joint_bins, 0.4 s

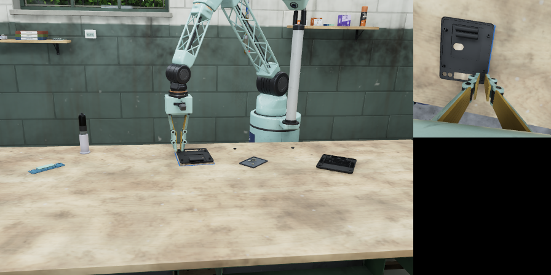R joints -35 36 117 0 27 120, 579 388 38, 0 0 -100, 100 9 0, 16. Torso joints 11. Base. Camera 631 2022 580, -11 -95 -29, -99 11 2

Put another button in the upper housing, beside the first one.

128 128 128 128 128 128 45 128 128 128 128
